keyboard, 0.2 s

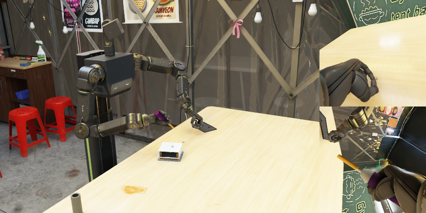R 23 654 1719, 84 39 -37, 54 -65 54, 0, tips 13 37 101, 18 42 104, 5 37 101, -10 40 102, -23 39 90. L 193 800 1956, -12 90 -41, -99 -12 2, 0, tips 15 -34 90, 16 -45 91, 6 -37 54, -8 -36 48, -18 -35 44. Base. Camera 837, -1 31 95, 100 5 0

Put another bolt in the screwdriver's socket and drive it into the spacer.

L> a19 r4 s16 k5 e5
